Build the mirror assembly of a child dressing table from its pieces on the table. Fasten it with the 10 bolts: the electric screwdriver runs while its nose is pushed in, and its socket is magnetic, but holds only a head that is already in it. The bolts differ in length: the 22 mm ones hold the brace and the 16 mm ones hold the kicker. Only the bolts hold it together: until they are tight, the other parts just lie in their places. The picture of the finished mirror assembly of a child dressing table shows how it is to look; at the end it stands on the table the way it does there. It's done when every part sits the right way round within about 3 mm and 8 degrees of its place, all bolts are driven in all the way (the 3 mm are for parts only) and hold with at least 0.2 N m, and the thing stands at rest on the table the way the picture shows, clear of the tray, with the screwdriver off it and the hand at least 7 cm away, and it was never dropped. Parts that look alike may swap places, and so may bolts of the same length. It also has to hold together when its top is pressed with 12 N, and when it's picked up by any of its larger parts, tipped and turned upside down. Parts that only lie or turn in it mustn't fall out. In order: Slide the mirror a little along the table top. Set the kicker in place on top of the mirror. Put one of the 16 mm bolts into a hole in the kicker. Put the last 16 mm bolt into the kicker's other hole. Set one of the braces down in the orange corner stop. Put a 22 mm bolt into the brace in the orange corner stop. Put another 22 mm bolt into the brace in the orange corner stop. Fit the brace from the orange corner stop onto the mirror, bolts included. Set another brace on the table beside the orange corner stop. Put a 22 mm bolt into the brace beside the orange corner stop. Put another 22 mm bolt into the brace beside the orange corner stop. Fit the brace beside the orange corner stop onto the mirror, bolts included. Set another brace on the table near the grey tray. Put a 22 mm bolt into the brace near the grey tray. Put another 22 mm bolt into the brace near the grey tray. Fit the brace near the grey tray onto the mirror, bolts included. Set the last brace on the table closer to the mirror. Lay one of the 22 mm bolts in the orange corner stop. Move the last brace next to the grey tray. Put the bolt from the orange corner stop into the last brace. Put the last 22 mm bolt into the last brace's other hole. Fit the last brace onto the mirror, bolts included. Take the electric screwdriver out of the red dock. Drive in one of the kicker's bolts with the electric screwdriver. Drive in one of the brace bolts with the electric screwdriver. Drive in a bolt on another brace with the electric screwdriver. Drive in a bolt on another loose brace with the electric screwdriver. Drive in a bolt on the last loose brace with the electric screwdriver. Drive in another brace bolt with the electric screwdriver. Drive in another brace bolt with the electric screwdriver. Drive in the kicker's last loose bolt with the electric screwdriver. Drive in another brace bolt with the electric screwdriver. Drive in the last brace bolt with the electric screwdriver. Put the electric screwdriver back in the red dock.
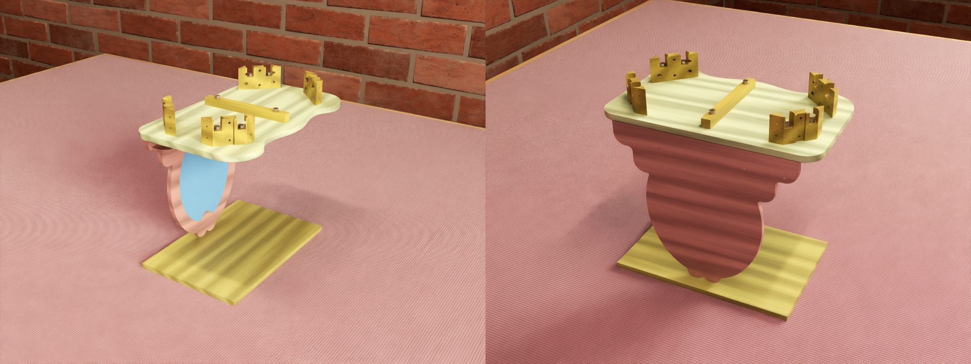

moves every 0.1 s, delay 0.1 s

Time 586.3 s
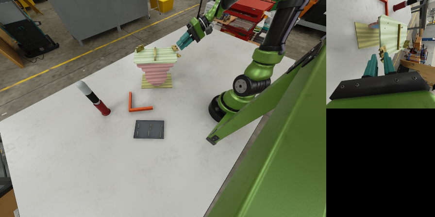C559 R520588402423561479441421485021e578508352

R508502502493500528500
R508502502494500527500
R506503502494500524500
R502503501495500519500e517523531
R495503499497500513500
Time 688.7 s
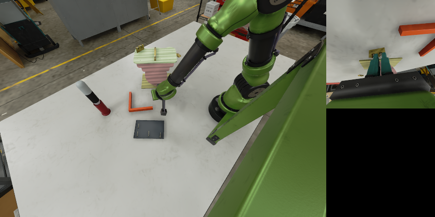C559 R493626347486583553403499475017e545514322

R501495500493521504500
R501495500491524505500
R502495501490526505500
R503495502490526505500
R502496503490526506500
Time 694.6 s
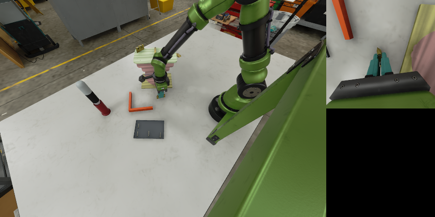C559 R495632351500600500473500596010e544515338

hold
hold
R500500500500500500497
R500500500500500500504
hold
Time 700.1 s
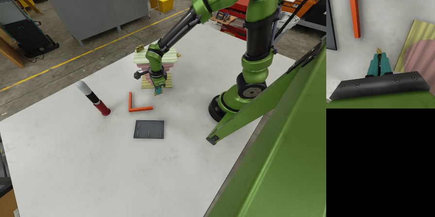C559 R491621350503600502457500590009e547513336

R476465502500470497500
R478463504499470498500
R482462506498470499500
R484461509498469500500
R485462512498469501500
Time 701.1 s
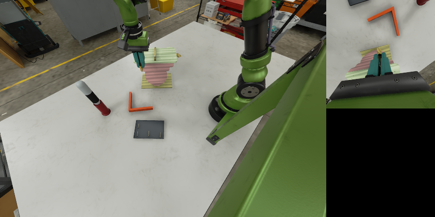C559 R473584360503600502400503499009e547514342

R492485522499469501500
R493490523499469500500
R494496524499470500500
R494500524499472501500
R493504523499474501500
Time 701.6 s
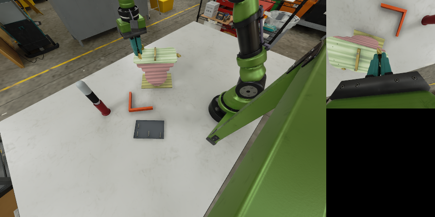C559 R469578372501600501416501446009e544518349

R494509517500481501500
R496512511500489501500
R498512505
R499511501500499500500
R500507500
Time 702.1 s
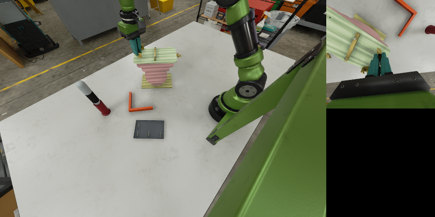C559 R467583379500600500432500427009e541522354

hold
hold
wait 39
R500501499
R500502499
R500502500
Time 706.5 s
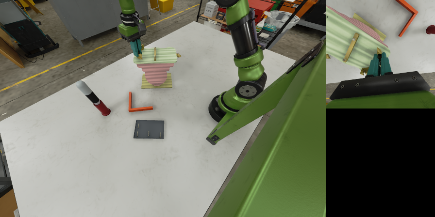C559 R467585379500600500431500427009e541522354

R500503500
R500503500
R499503500
R499502500
R501501500
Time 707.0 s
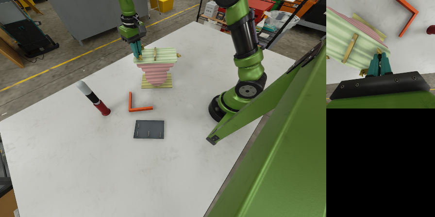C559 R467586378500600500431500427009e541522354

hold
R501500500
R501501499
R500501499
R499500499
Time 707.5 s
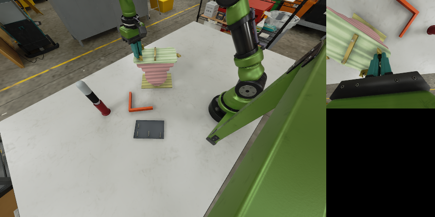C559 R467587378500600500432500427009e541522354

R499501500
hold
hold
R501500500
hold
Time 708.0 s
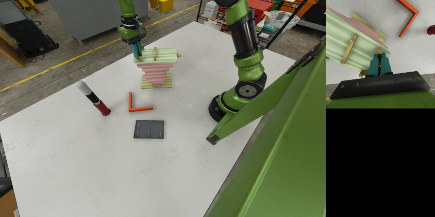C559 R467587378500600500432500427009e541522354

hold
hold
hold
hold
hold
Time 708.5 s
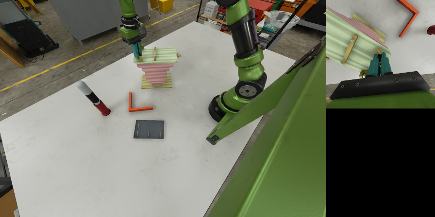C559 R467587378500600500432500427009e541522354

hold
hold
hold
hold
hold
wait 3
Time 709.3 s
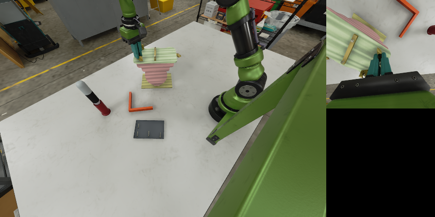C559 R467587378500600500432500427009e541522354

hold
hold
hold
hold
hold
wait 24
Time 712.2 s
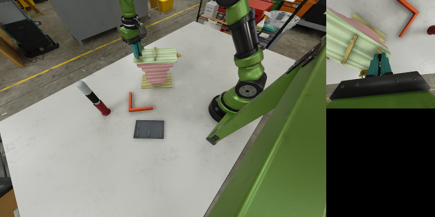C559 R467587378500600500432500427009e541522354

hold
hold
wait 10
R500500501
hold
hold
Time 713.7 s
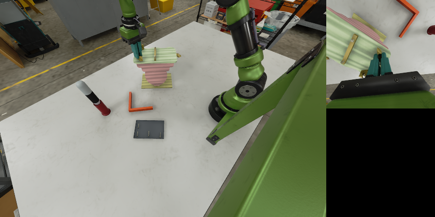C559 R467587378500600500432500427009e541522354

hold
hold
hold
hold
hold
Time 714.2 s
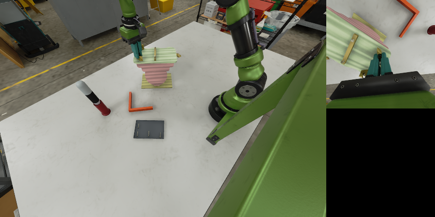C559 R467587378500600500432500427009e541522354

hold
hold
hold
hold
hold
hold
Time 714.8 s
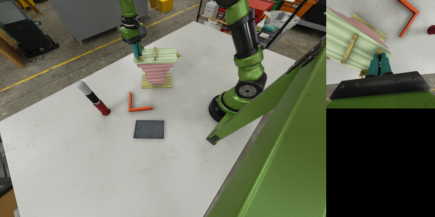C559 R467587378500600500432500427009e541522354

hold
hold
hold
hold
hold
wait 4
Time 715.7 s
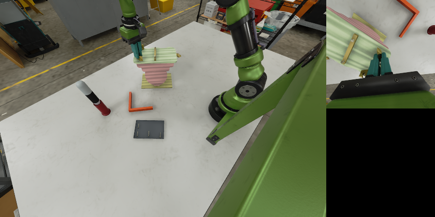C559 R467587378500600500432500427009e541522354

hold
hold
hold
hold
hold
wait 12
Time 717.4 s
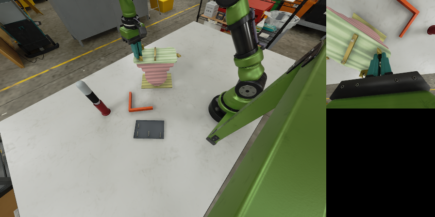C559 R467587378500600500432500427009e541522354

hold
hold
hold
hold
hold
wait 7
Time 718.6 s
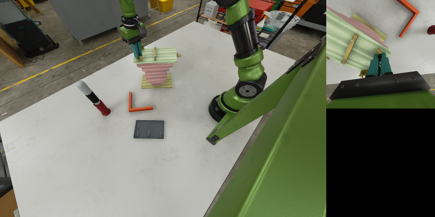C559 R467587378500600500432500427009e541522354

hold
hold
hold
hold
hold
hold
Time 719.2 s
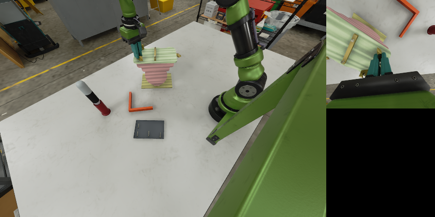C559 R467587378500600500432500427009e541522354

hold
hold
R500500500500500500514
R500500500500500500509
hold
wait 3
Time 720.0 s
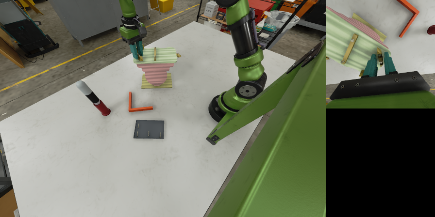C559 R467587378500600500432500427018e541522354

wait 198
R499499500
R499494500
R500487501500500500522
R503481505
R507480510
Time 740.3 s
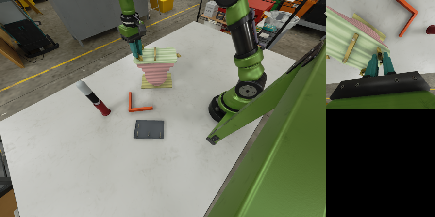C559 R467584379500600500432500427018e541522354

R516484520
R524490530500501500500
R530497537
R533503540500501500500
R533508541500502500500
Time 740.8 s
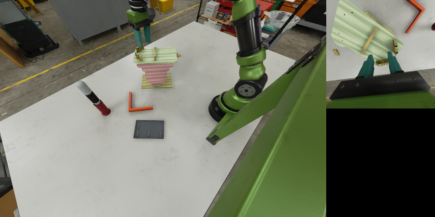C559 R477577391500600500431500428040e547519357

R532512541
R532515541500501499500
R532516542500502500500
R532517541
R532518539500501500500
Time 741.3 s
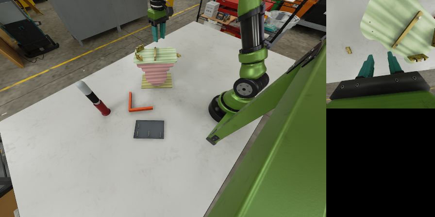C559 R495584413500600500429500430040e554520364

R530521538500501499500
R529523537500502499500e509512522
R528526536
R527528536501501500500
R525530535501501501500
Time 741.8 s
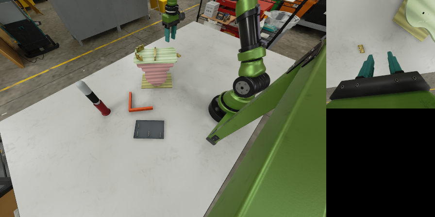C559 R511596434500600499427500432040e559525375

R525531533500502500500
R524535531500502500500
R522538528
R517540522501501500500
R512539515
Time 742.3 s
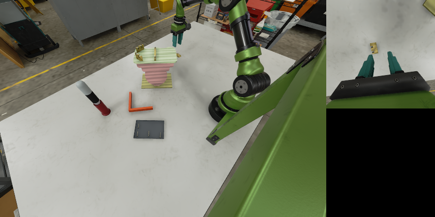C559 R524614451500600499425500433040e562537387

R507535509500501500500
R503528504
R500520501
R500513500
R500506500
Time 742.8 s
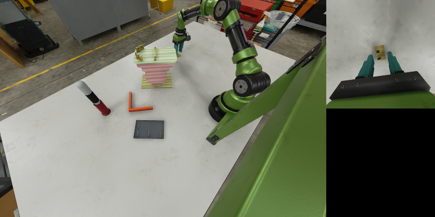C559 R527631456500600499425500434040e562545392

hold
hold
hold
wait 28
R500502500
R501505499
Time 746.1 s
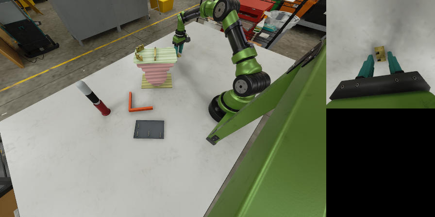C559 R527632456500600500425500434040e561546393

R501507499
R500507500
R500504500
hold
hold
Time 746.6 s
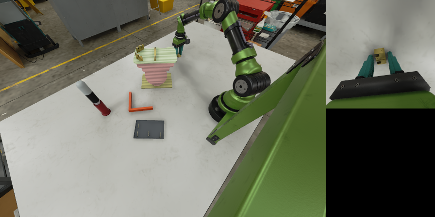C559 R528635456500600500425500434040e561547393

R500500500501500500494
hold
hold
hold
hold
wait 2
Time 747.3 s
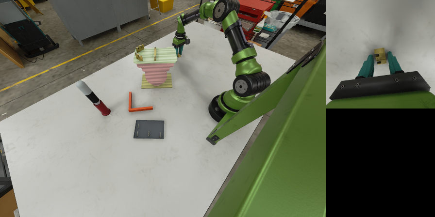C559 R528635456500600500425500434037e561546393

R500500500500500500494
hold
R500500500500500500494
hold
hold
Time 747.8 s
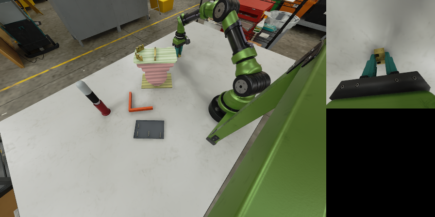C559 R528635456500600500425500434027e561546393

hold
R500500500500500500494
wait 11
R500498500
R500492500
R500484499
R499476496
R497469490499499500500
R495463483499498500500
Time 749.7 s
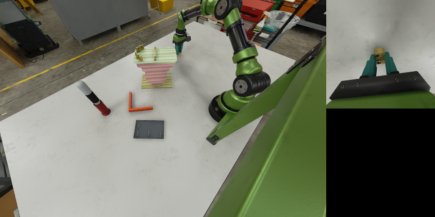C559 R528629455500600500425500434027e562543391

R493460475500497500500
R491460469500497500500
R490461466500497500500
R490463464499497500500
R489465462499497500500
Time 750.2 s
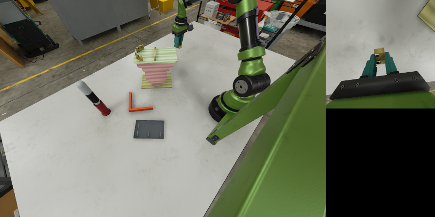C559 R524608441499600501428500431027e564527378

R488467462499497499500
R488468462499497499500
R488470461500497500500
R488473461500497500500
R489478464
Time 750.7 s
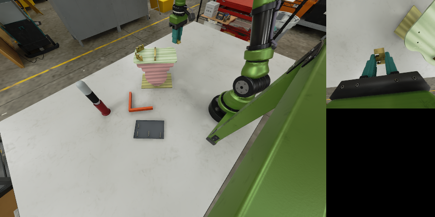C559 R518590421500600501432500427027e566514362

R491486470499498500500
R492494475
R494503483500499500500
R497512491
R499515497
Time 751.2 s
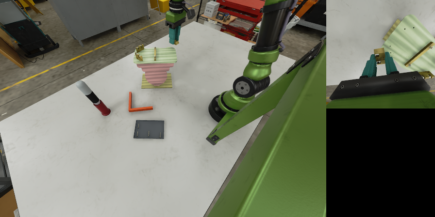C559 R513584406500600500434500424027e568510353

R500513500
R500509501
hold
hold
hold
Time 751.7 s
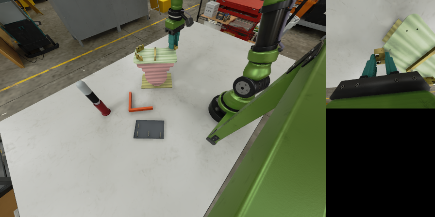C559 R513590405500600500434500424027e567510354

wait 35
R500501500
hold
R500502500
hold
hold
R500501500500500500514
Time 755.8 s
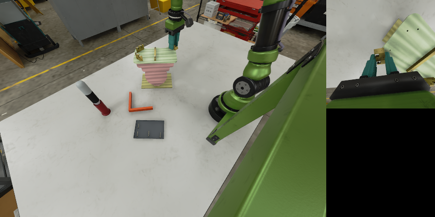C559 R513590405500600500434500425027e567510354

R500501500500500500510
hold
hold
hold
hold
hold
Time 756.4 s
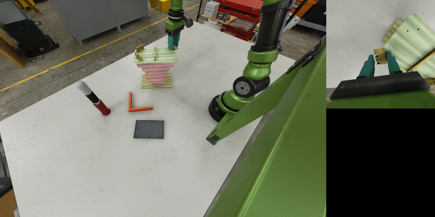C559 R513591405500600500434500425037e567510354

hold
hold
hold
hold
hold
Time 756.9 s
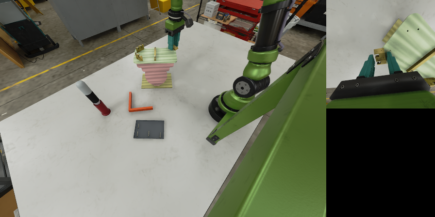C559 R513591405500600500434500425037e567510354

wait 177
R500496500
R500490500500500500484
R500488500497500503500
R501489501493500506500e508500506
R503494502488500511500
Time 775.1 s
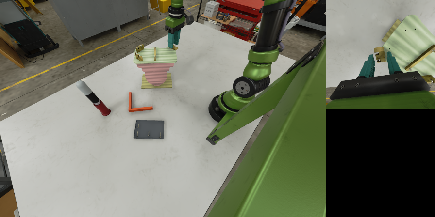C559 R513587405498600499434498424037e568510353

R504498503483500515500
R504500505480500518500
R503502505478500519500
R503503505478500519500
R503503505479500519500
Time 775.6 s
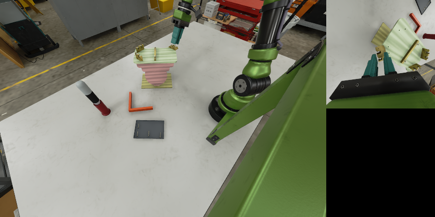C559 R514586407472590468441457432021e573514364

R504503505479500519500
R504502505479500518500
R504502505478500518500
R504502505478500519500
R505503505479500519500
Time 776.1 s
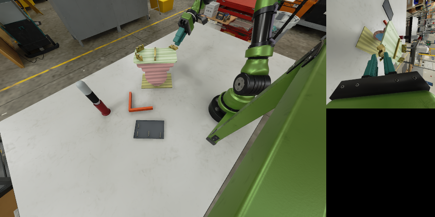C559 R516587409445556438463417458021e581526381

R506503505479500519500
R505503505481500517500
R503504504483500514500
R499503499487500511500
R495502493492500507500
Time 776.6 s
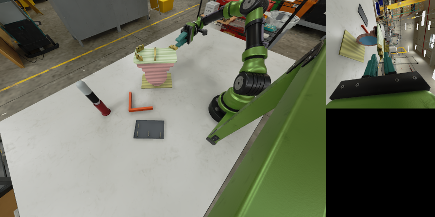C559 R519589412434510425493401492021e589545396

R493501491496500503500
R492501492
R495500495
hold
hold
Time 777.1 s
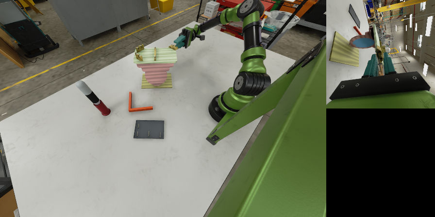C559 R516589408434500425500400500021e589548397

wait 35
R499500500
R498500497
R496500495
R495500494
R495500495
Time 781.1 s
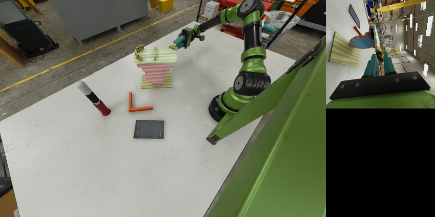C559 R515589407434500425500400500021e588547396

R497500497
hold
hold
R500500500500500500494
hold
hold
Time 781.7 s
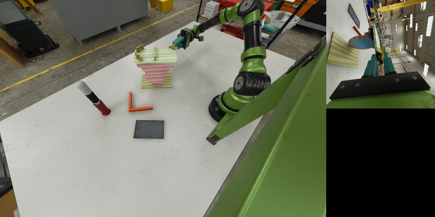C559 R513589406434500425500400500021e588546396

hold
R500500500500500500495
hold
R500500500500500500497
hold
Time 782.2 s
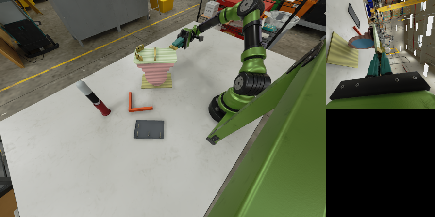C559 R513589406434500425500400500009e587546396

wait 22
R501497501
R501491502
R501483501501500500500
R500475499502499499500
R495472491505498498500
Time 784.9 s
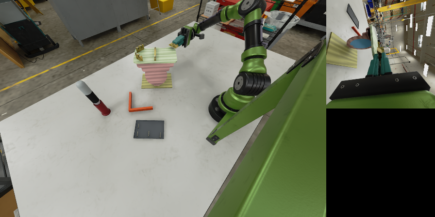C559 R514586406434500425500400500009e588544395

R488474477508498496500
R481481465511497494500
R477490459513497493500
R474497455514496493500
R473502454514496492500
